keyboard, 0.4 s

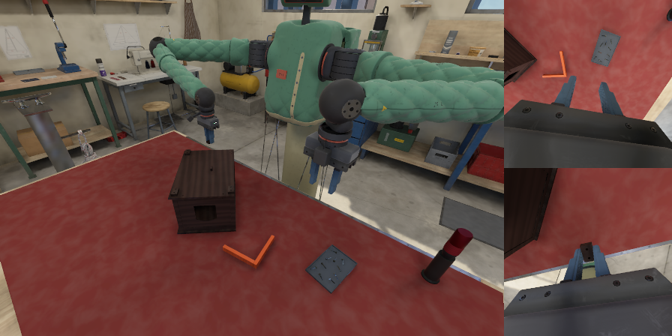R -203 519 1009, 1 100 0, -73 0 69, 20. L 182 354 454, 0 100 0, 70 0 -72, 44. Base. Camera 1434, 1 56 83, 100 -1 0

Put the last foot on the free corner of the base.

R> d40 r23 s47 q16 x20
